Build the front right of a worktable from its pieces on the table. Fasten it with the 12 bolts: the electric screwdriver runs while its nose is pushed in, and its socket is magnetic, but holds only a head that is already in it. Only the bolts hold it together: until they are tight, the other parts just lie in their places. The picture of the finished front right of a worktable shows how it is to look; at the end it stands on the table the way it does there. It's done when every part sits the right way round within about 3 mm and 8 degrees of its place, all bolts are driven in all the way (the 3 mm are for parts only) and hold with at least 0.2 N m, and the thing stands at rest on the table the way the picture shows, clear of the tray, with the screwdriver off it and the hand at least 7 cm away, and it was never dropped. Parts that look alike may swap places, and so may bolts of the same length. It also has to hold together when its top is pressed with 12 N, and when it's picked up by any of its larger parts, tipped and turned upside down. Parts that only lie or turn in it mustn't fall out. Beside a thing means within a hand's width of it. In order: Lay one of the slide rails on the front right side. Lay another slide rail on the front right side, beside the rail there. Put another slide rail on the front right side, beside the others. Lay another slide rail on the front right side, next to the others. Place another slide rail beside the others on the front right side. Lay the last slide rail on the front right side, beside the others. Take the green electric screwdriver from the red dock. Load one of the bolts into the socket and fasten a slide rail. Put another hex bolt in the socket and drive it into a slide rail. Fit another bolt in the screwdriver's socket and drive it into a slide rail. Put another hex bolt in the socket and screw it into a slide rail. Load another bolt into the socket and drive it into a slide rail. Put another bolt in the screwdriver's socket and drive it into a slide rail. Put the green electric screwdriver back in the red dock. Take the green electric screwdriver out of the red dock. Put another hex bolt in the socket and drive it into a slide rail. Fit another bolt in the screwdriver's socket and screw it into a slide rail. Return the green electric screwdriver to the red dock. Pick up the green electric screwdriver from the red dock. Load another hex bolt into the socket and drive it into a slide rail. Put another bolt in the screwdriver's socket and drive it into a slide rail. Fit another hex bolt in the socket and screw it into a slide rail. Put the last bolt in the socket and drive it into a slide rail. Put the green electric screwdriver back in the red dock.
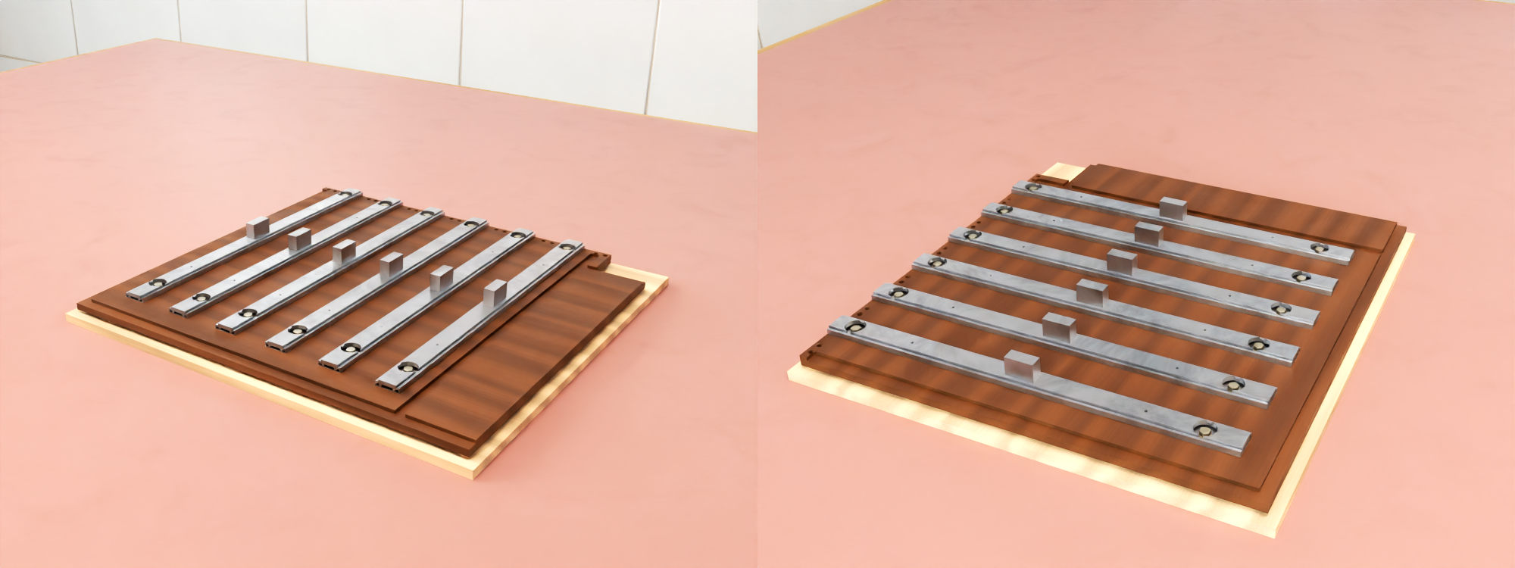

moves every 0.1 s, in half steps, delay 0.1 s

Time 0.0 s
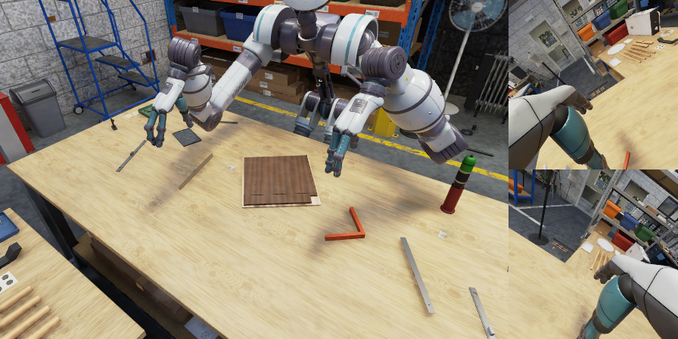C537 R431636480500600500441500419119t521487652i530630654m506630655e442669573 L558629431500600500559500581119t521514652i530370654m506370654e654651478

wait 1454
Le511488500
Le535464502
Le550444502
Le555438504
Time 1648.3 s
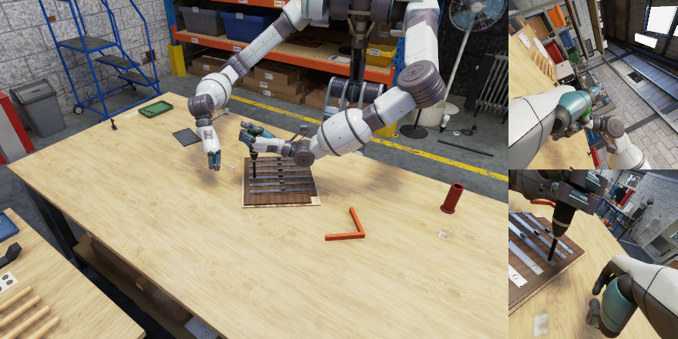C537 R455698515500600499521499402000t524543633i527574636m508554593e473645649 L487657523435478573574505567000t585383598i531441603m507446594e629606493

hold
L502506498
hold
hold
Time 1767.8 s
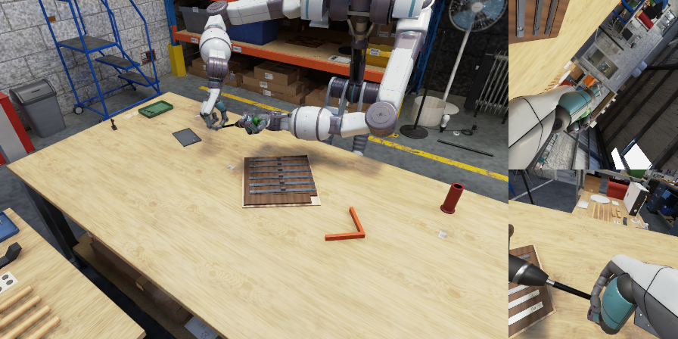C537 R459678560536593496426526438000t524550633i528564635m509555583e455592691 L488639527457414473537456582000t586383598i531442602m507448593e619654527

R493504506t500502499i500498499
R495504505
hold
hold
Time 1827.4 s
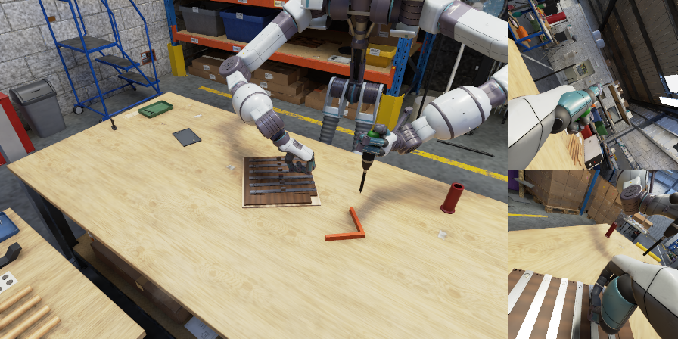C537 R542699503502600504596500472000t524550633i528565635m509554587e475636610 L569629459403477510508506599000t586384598i531443602m507448593e715589498

R544526503503472497500m500500496
R526534498502484500500m500500496
R509534496m500500496
R500522498500498500500m500501497
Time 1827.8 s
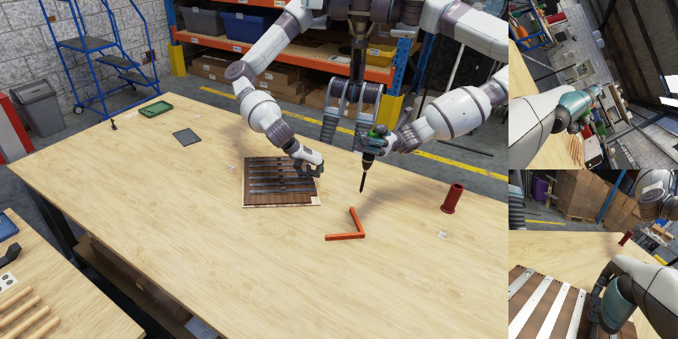C537 R549705503502600506599499488000t524550633i528565635m509554582e481638601 L569629459403477509508506599000t586384598i531443602m507448593e715589498

R500506500m500501498
R500498500500500500500
Rm500501499
hold
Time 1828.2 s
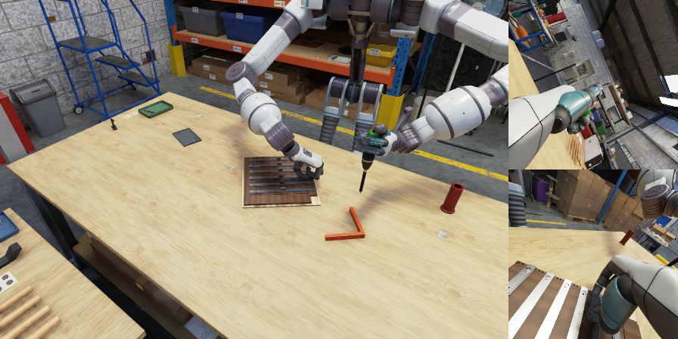C537 R549707503502600506599499489000t524550633i528565635m509555579e482639601 L569629459403477510508506599000t586384598i531443602m507448593e715589498

hold
R500500500t503514493i503487492
R500504500t502510495i502490494
R500508502t501508496i501493496
R503510503t501506497i501494497
R503510503t501505498i501495498
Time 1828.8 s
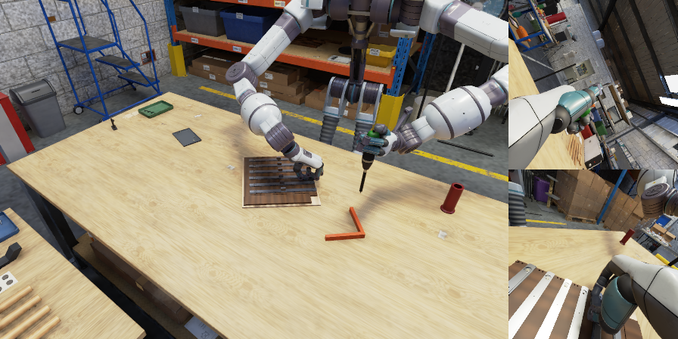C537 R549708503502600506599499489000t524550633i528565635m509556579e483639601 L569629459403477510508506599000t586384598i531443602m507448593e715589498

R500510502t501504498i501496498
R500510502
R500500500t501504498
Ri500497499m500499501
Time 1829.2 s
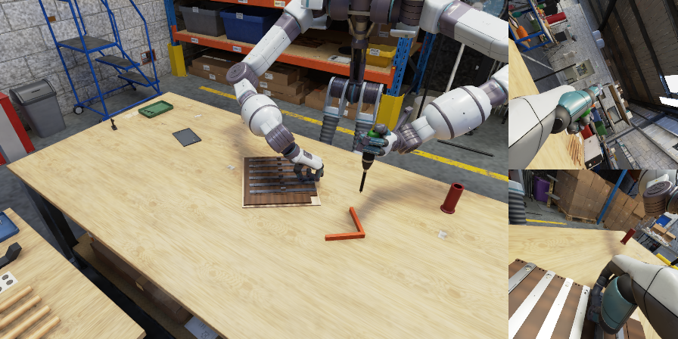C537 R550709503502600506599499489000t524550633i528565635m509556579e483640601 L569629459403477510508506599000t586384598i531443602m507448593e715589498

hold
Rt501503499m500499502
Rm500500501
hold
hold
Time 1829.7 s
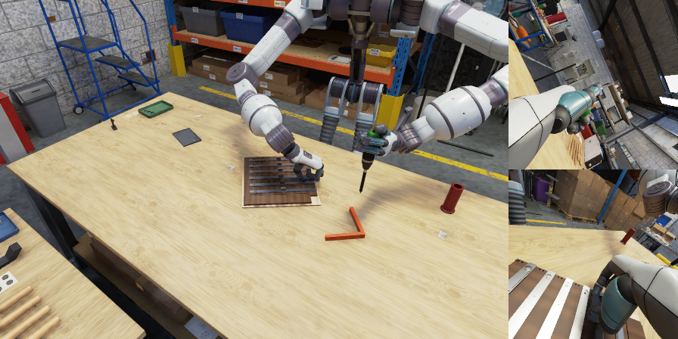C537 R550709503502600506599499489000t524550633i528565636m509555580e483640601 L569629459403477510508506599000t586384598i531443602m507448593e715589498

Rm500500501
hold
Rm500500502
R498498502
Ri501497499
R500500500
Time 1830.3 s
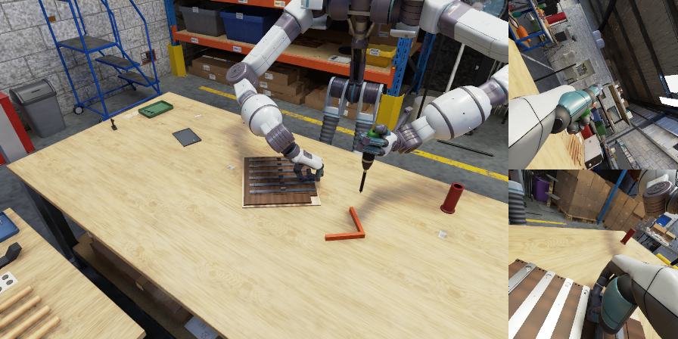C537 R550709503502600506599499489000t524549633i528565636m509555582e483640601 L569629459403477510508506599000t586384598i531443602m507448593e715589498

hold
Ri500497498m500499501
hold
R500500502m500500501
